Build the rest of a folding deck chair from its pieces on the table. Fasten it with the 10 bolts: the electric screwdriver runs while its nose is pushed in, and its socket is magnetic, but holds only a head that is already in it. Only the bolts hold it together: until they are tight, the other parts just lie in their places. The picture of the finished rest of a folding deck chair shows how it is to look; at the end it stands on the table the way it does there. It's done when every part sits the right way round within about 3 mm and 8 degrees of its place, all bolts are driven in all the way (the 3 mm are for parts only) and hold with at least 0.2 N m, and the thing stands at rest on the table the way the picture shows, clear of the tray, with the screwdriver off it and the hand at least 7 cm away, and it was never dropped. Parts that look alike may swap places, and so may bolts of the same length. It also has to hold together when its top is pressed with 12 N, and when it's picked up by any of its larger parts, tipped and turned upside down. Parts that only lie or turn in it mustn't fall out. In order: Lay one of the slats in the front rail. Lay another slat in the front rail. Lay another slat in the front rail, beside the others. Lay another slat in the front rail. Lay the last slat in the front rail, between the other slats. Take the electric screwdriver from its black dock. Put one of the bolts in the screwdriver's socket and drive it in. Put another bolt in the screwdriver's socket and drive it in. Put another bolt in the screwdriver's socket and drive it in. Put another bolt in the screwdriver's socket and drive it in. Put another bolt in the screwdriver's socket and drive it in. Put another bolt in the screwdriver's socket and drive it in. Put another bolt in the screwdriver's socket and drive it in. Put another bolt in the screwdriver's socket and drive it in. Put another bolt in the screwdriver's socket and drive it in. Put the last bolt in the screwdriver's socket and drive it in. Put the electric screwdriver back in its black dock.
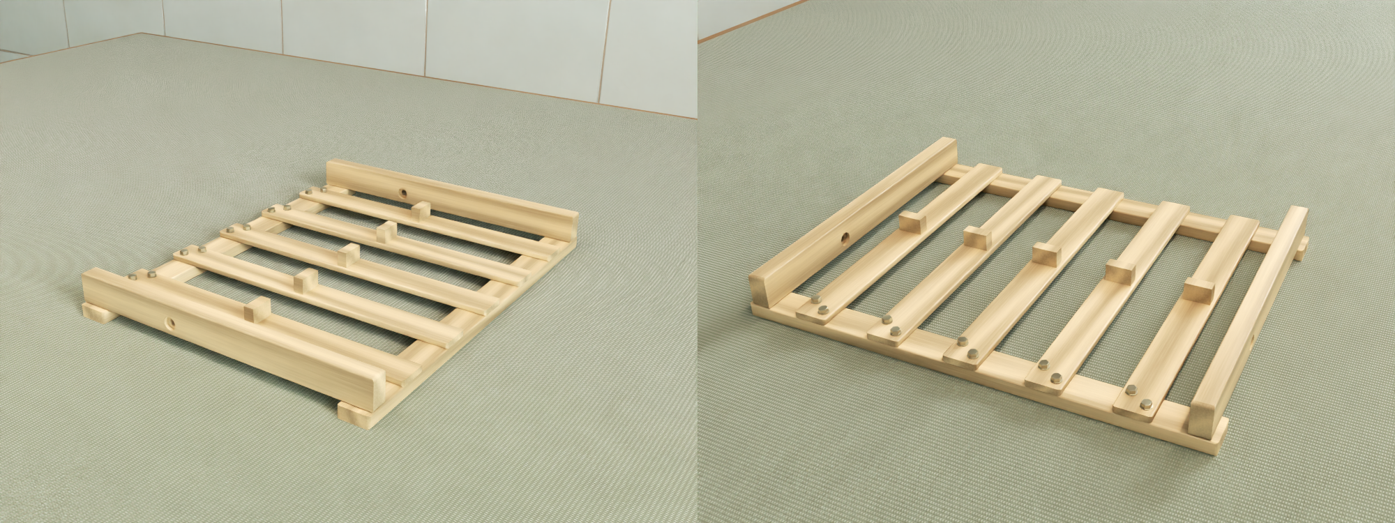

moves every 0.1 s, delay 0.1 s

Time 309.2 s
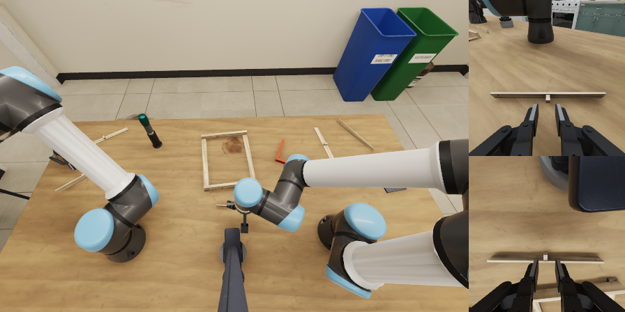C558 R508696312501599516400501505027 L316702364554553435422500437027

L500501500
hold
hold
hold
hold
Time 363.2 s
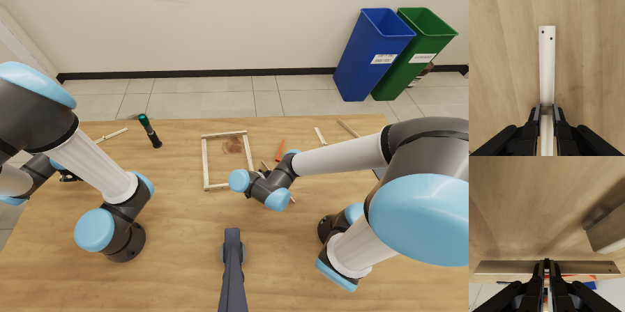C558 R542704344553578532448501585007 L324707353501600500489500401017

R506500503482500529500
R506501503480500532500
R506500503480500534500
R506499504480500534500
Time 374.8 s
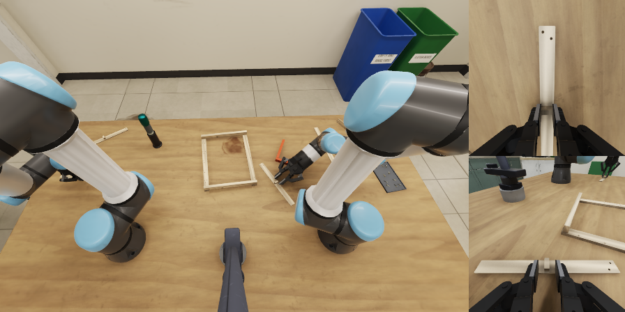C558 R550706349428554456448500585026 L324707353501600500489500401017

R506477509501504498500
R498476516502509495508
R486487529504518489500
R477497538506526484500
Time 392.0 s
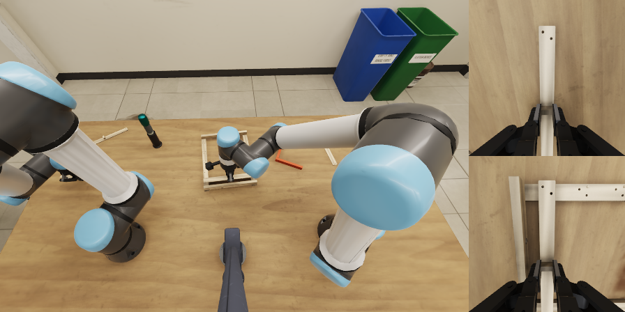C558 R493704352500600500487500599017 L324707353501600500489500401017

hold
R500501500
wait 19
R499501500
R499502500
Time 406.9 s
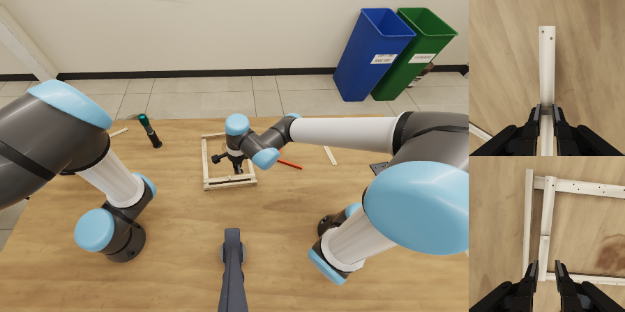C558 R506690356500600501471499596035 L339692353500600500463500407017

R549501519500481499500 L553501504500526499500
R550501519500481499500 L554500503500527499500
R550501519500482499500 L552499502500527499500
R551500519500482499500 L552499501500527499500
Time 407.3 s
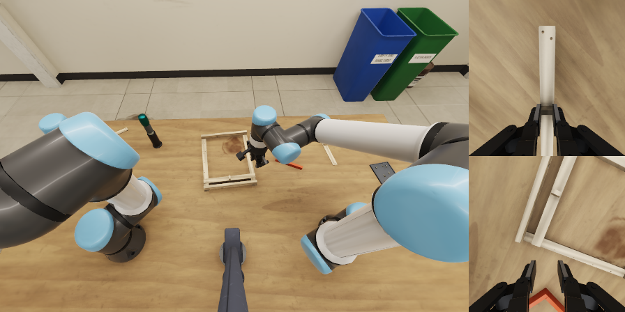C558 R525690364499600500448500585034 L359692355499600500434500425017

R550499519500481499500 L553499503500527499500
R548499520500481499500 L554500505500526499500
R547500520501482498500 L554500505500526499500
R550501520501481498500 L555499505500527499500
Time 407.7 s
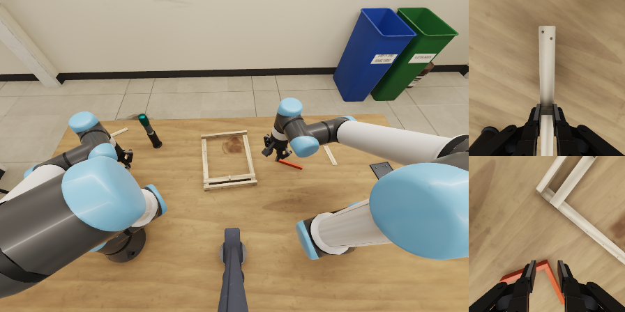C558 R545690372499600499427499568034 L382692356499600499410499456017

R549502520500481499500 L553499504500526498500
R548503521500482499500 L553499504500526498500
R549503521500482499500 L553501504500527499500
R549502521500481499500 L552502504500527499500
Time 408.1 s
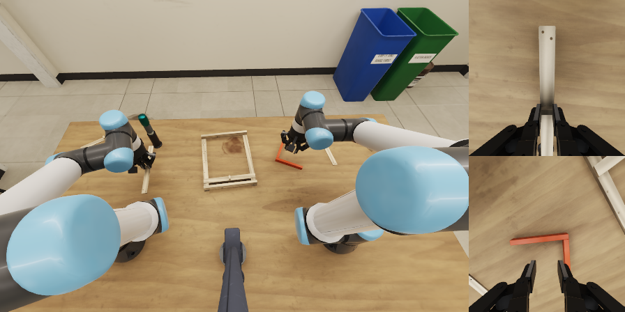C558 R567690381499600500411499545034 L405691358499600499400499495017

R549502521500481499500 L552502503500526499500
R548501521500482498500 L551501503500525499500
R549500521501482498500 L553500504500526499500
R548499519501482499500 L553500505500526498500
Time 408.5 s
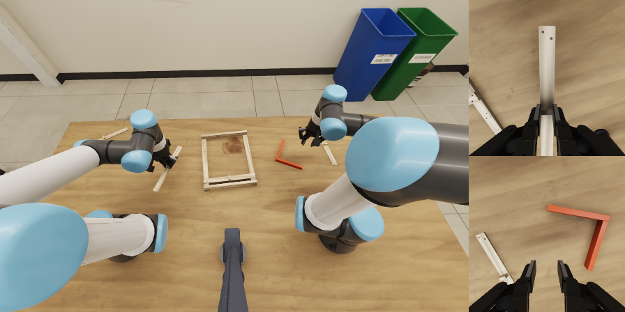C558 R588691390499600499402499518034 L427692359498600499406499534017

R547500518500482499500 L553501505500526498500
R544503516500483499500 L553502506499527499500
R536509514500487499500 L554502506500527499500
R525515511500491499500 L554501505500526498500
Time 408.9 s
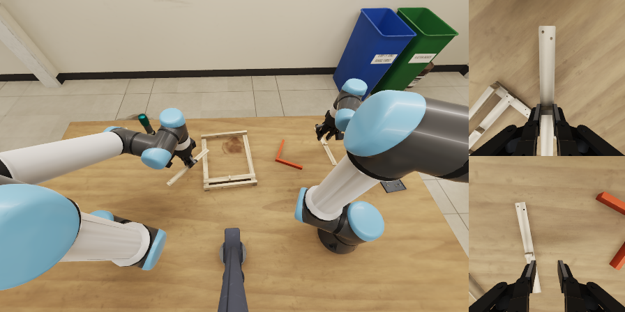C558 R608691398499600499400499491034 L450692361498600499427499568017

R514517507500495499500 L555500505500526498500
R505514502 L554500505500525499500
R500508500 L548500505500522499500
R500503500 L540501504500519499500
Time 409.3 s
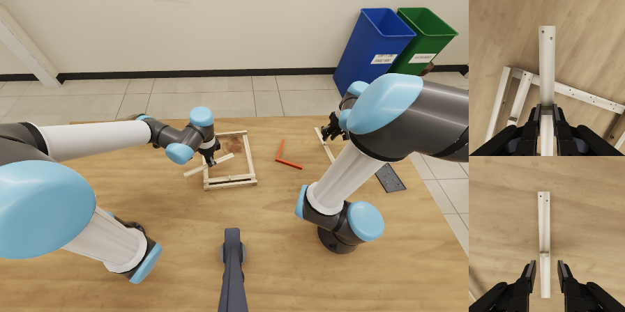C558 R615697401500600499402500483034 L473692363498600499458500591017

L531504504500516498500
R500500500 L525508503500513499500
L518515503500509499500
L512520502500505499500
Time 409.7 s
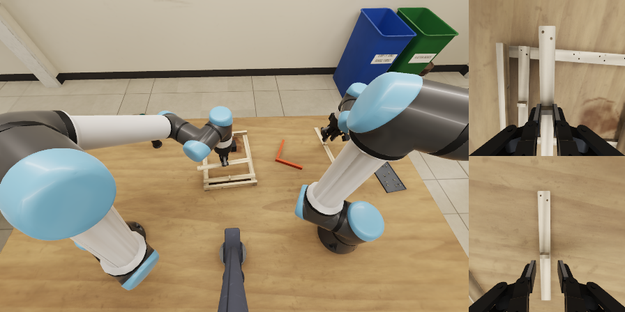C558 R615698401500600499401500483034 L488694364498600499482500598017

L507520501500503499500
L503516501
L500509501
L500503501
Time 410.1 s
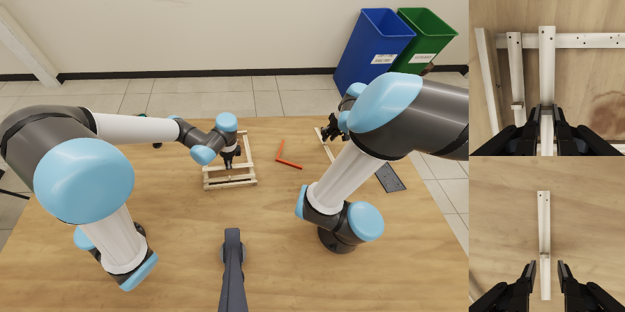C558 R615698401500600499401500483034 L491702364499600499487501599017

hold
hold
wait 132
R501503500
R502509501500499500500
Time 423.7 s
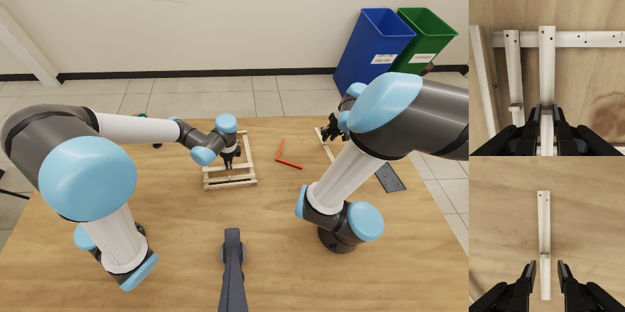C558 R615698401500600499401500483034 L491702365499600499487500599017

R503512501
R502513500500499500500
R501511500
R500510500
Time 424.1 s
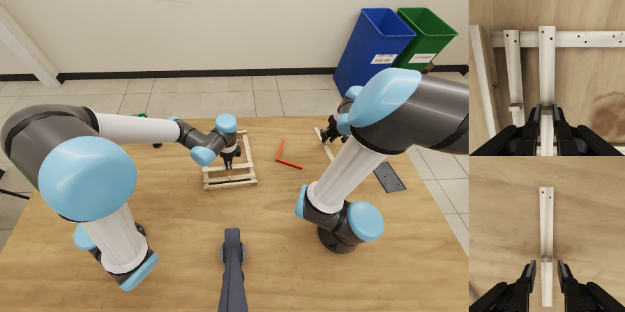C558 R616703401500600499402500482034 L491702365499600499487500599017

R501508500
R500508500
R500505500
R500502500
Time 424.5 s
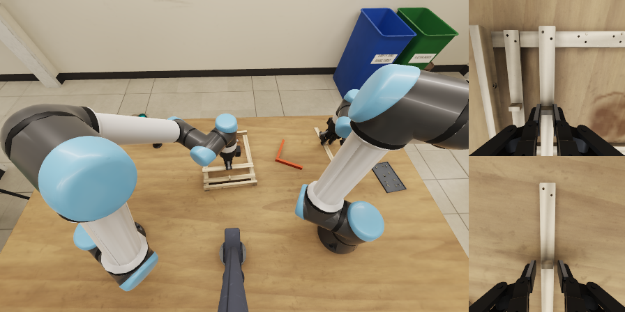C558 R616707401500600499402500481034 L491702365499600499487500599017

hold
R500500500500500500466
hold
hold
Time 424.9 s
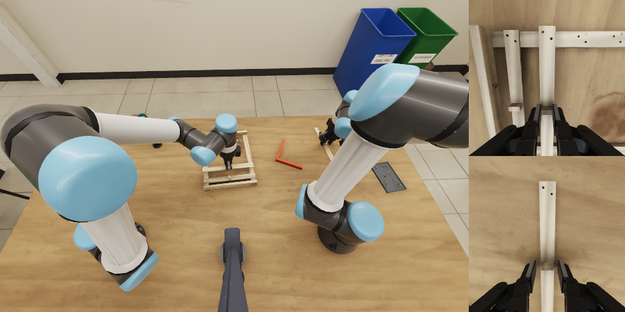C558 R616707401500600499402500481018 L491702365499600499487500599017

hold
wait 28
L500501500
L500502500
L500503499
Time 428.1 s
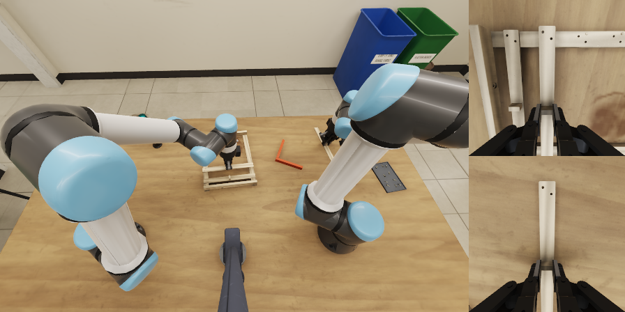C558 R616707401500600499402500481017 L491703365499600499487500599017

hold
L500502500
hold
hold
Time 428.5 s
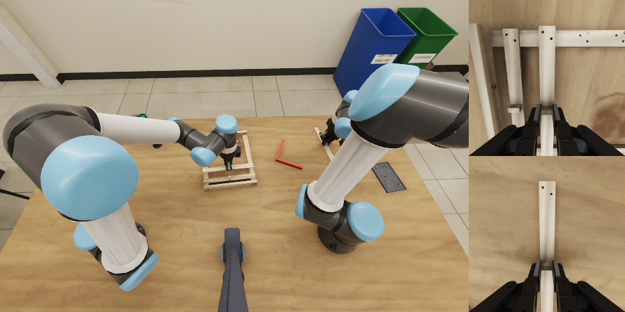C558 R616707401500600499402500481017 L491704365499600499487500599017

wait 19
L501501500
L501502501
L501503501
L500503500
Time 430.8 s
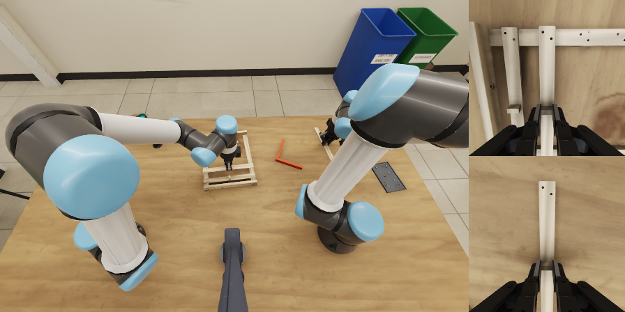C558 R616707401500600499402500481017 L491704365499600499487500599017

L500502500
L500502500
L500502500
hold
L500502500
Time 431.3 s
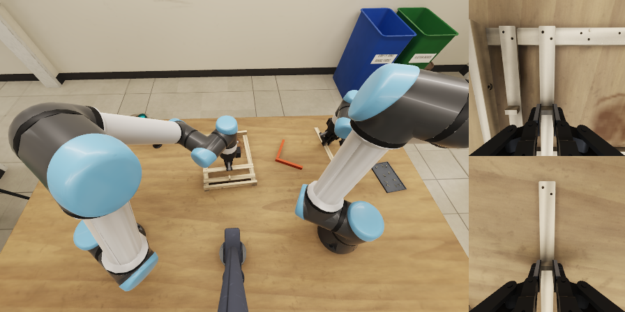C558 R616707401500600499402500481017 L491705365499600500487500599017

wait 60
L500502500500500500514
L500502500500500500508
L500501500
L500498500
hold
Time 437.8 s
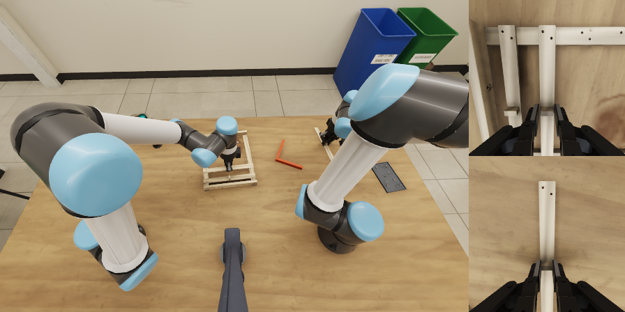C558 R616707401500600499402500481017 L491705365499600499487500599025

hold
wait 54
R500496500 L500497500
R500488499 L499487500
R498477498500501500500 L497476500500499500500
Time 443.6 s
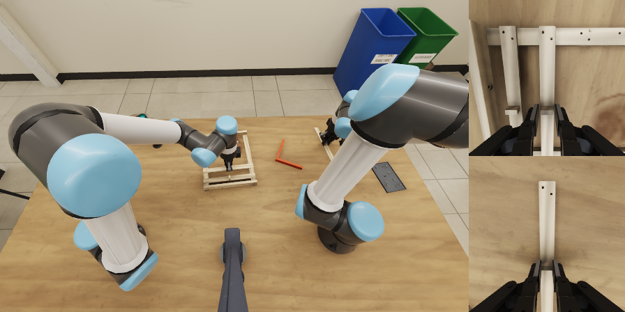C558 R616707401500600499402500481017 L491705365499600500487500599025

R493467498500503500500 L494465499500497500500
R483465497500506500500 L485464497500492500500
R467477495500512500500 L467475494500483500500
R456492494499516500500 L453489492499475500509
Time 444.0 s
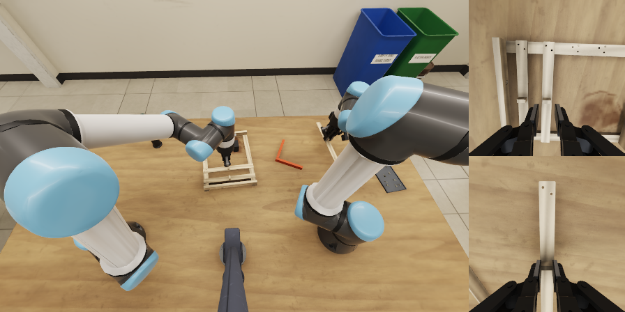C558 R612694400500600500401500486017 L488691364500600500481500598025

R449498493499518500500 L448493491499471500500
R448500492500519501500 L449495490500471501500
R449501490500519501500 L448495489500471501500
R451501489500518501500 L449495489499472501500
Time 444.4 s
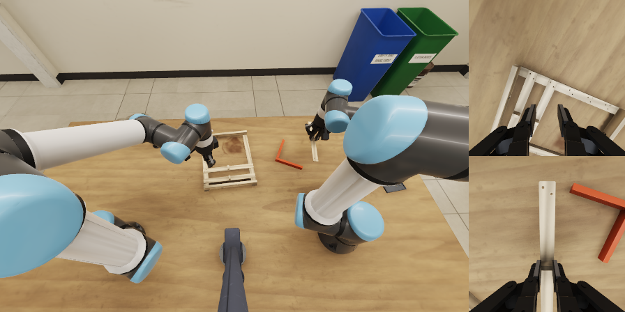C558 R592692397501600499401501513017 L467687360500600500444500583034

R449501489500518501500 L449495489499471501500
R450501491500518501500 L450495491499472502500
R450501492500519501500 L448496491500472502500
R450501491500519501500 L446496491500472501500
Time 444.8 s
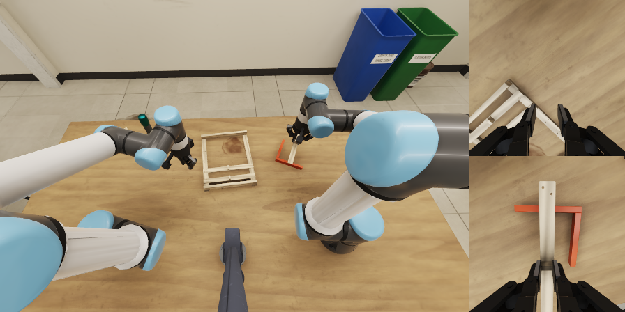C558 R570692392501600499408501539017 L445685356501600499415501553034

R450501489500518501500 L445495491499471501500
R451500489500518501500 L446495492499471501500
R451499490500518501500 L448496493500472501500
R450498492500519501500 L447496495500471502500
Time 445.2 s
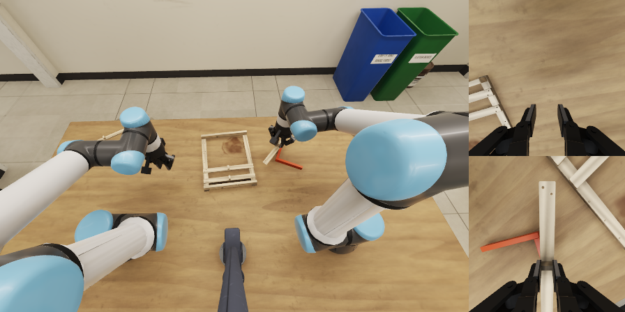C558 R549693388501600499423502563017 L422683352501600499401501513034

R451498492500518501500 L449496497499470502500
R450498491500518501500 L449496502499469501500
R449499492500518501500 L450497510499469501500
R449501493500518502500 L453500519499470501500
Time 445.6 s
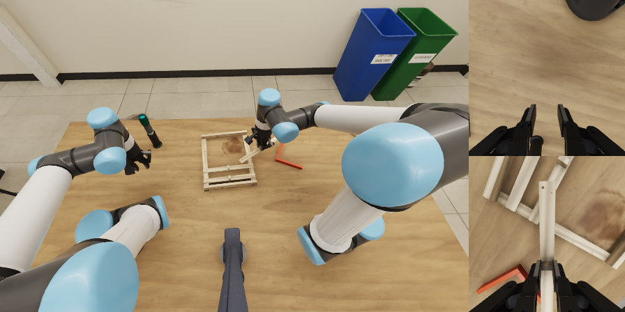C558 R527692384501600499443501582017 L400681351501600500405501468034

R449502492500519501500 L455504528500470501500
R453502492500517501500 L459505533500471501500
R460501494501515501500 L460503536500471501500
R465501495500513501500 L458503537500471501500
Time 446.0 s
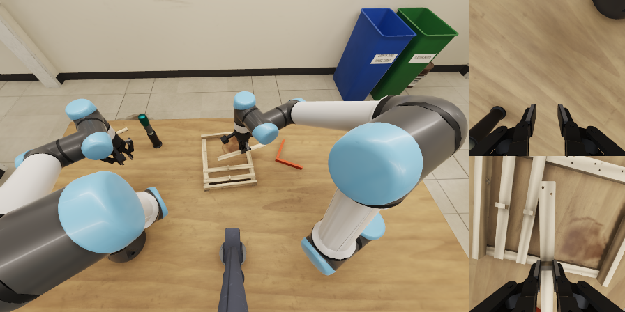C558 R503692380501600499470501595017 L379682364501600499433500426034

R471503495500510501500 L458504535501472501500
R476508496500508501500 L460506534501472501500
R482514498500506501500 L461507536501471501500
R489518499500504501500 L462507537500471501500
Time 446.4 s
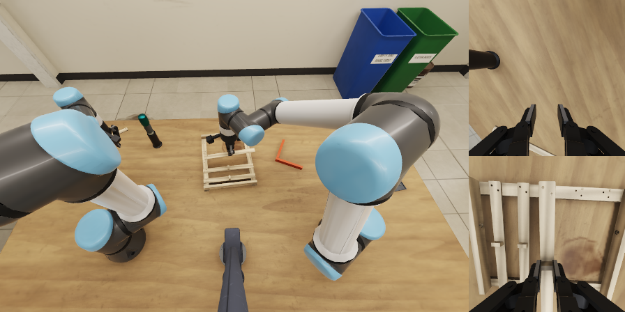C558 R492694378500600499484501599017 L363684377501600499465500407034

R496517499 L462506536500472501500
R500513500 L461506537501472501500
R501506500 L462507535501473500500
L463508533501473500500
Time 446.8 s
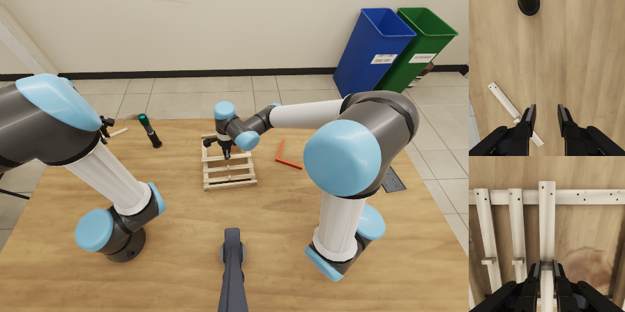C558 R489701378499600499487501599017 L346686393501600499508499400034

L463507532501473501500
L466509530501475501500
L474515524501482501500
L483520516501488501500
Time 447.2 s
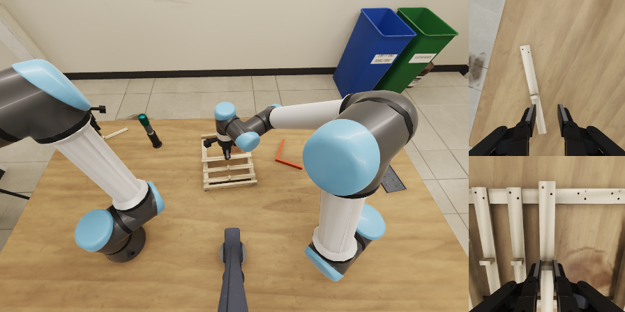C558 R489701378499600499487500599017 L330690407501600499546499411034

L491519507
L497513502501498500500
L500506500
hold
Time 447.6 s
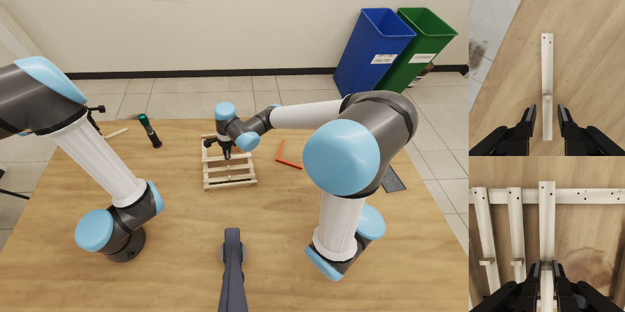C558 R489701378499600499487501599017 L326697411501600500556499417034

hold
hold
L500500500
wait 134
L500503500
L502508500
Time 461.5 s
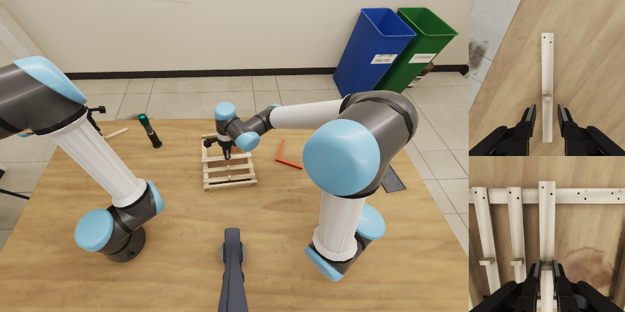C558 R489701378499600499487501599017 L326698411501600500556500417034

L502512500
L502513499
L501513499
L501511500
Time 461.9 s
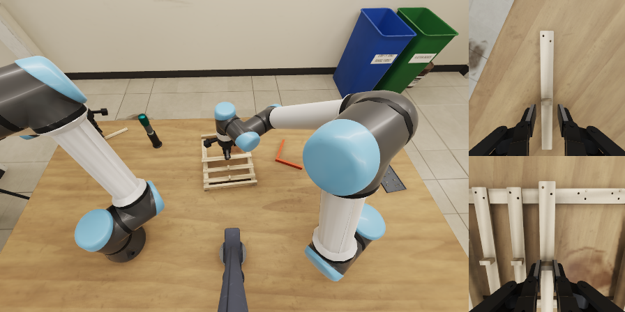C558 R489701378499600499487501599017 L326702411501600500556499417034

L500510501
L500508501
L500506500
hold
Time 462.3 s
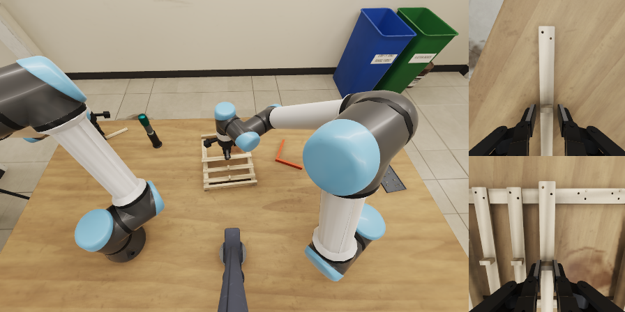C558 R489701378499600499487501599017 L326707411501600500556500417034

hold
L500500500500500500466
hold
hold
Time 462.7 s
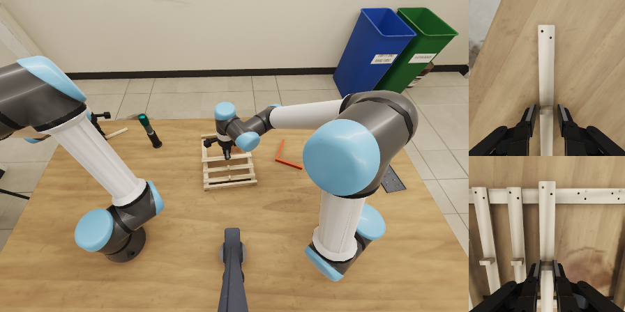C558 R489701378499600499487501599017 L326707411501600500556500417023

hold
hold
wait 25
R501502501
R501503502
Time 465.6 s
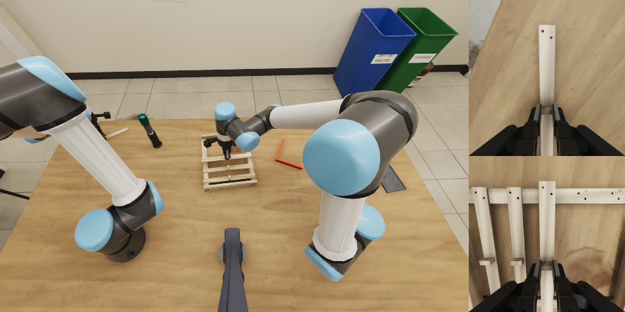C558 R489701378499600499487500599017 L326707411501600500556500417017

R501504502
hold
R500502501
R500502500
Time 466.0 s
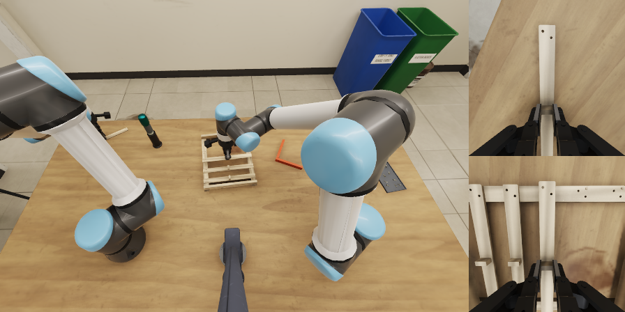C558 R490702378499600499487501599017 L326707411501600500556500417017

hold
R500502500
R500502500
R500502500
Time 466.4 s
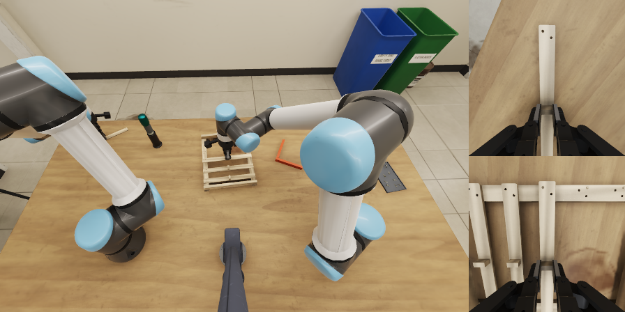C558 R490703378499600499487501599017 L326707411501600500556500417017

hold
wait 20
R500501500
R500502499
R500502499
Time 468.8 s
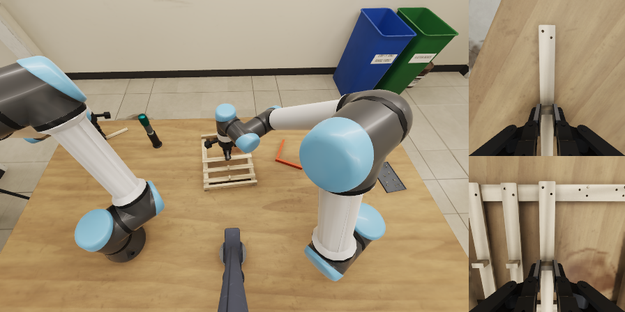C558 R490704378499600499487501599017 L326707411501600500556500417017

R499502500
R500502500
R500502500
R500503500
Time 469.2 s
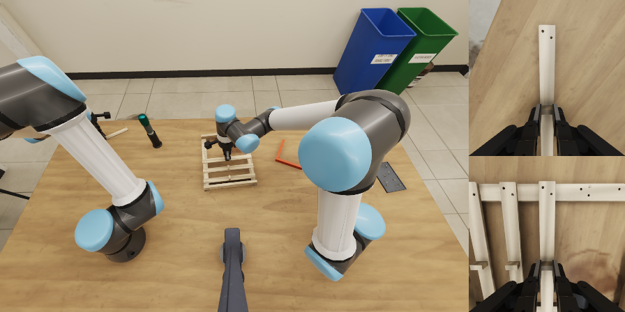C558 R490705378499600499487501599017 L326707411501600500556500417017

hold
hold
R500501500
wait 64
R500501500500500500515
R499501500500500500508
hold
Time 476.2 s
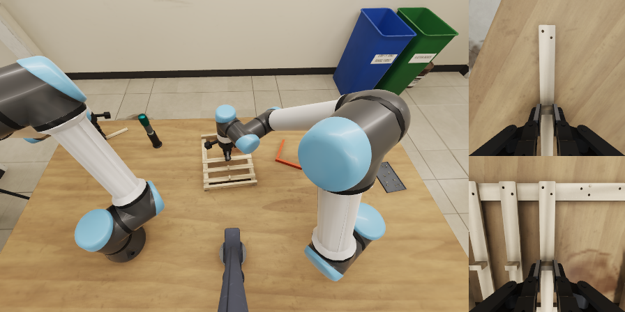C558 R490705378499600499487500599025 L326707411501600500556500417017

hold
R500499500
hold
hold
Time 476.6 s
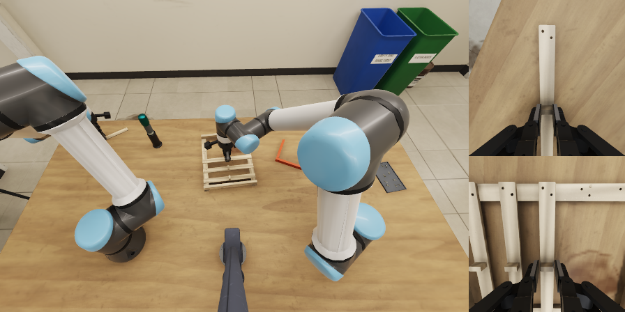C558 R489705378499600499487500599025 L326707411501600500556500417017

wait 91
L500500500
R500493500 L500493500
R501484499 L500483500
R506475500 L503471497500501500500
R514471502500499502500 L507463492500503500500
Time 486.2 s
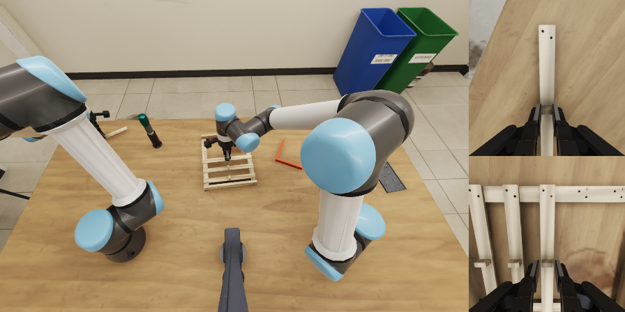C558 R490702378499600500487500599025 L327704411501600500556500417017

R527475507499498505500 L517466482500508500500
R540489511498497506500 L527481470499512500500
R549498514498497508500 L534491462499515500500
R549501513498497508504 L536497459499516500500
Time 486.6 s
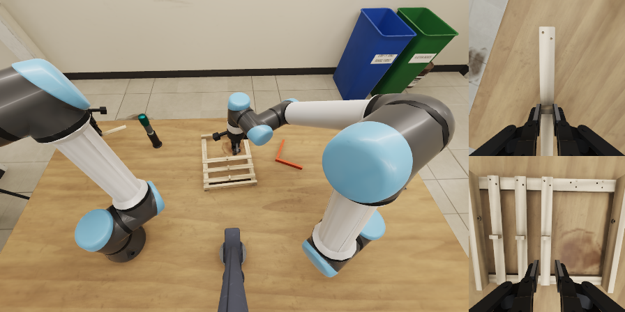C558 R501692381493600499484500599025 L334691403501600501546500411018

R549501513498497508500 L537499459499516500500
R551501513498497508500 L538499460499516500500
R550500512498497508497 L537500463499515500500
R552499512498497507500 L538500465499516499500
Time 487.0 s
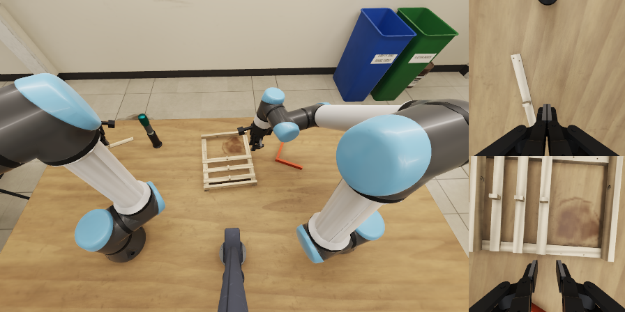C558 R522692386480598495480500598029 L349690386500600501524501403000

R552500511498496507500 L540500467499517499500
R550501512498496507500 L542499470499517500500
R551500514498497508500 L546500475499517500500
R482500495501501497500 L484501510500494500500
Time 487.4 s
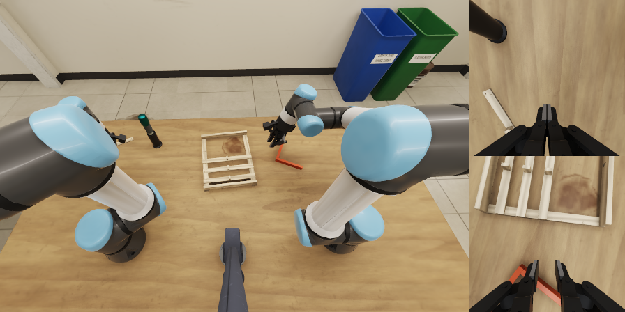C558 R545692391468594491474500597026 L367690371500600500499500400000

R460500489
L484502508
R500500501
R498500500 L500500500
